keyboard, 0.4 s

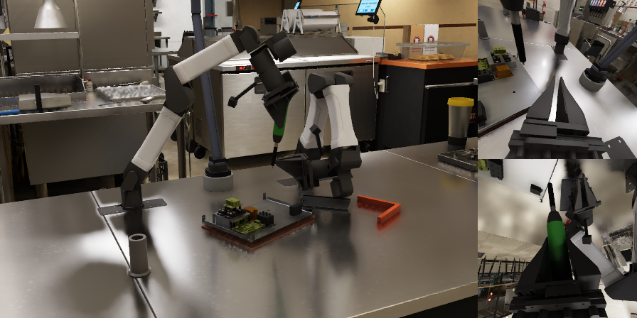R 107 288 1416, 50 86 -5, 11 -1 99, 30. L 111 419 1487, -99 12 -10, -11 -3 99, 9. Camera 1307, 0 26 96, 100 2 0

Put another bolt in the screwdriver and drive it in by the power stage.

R> a13 r14 s79 k1 e10 l3 x10
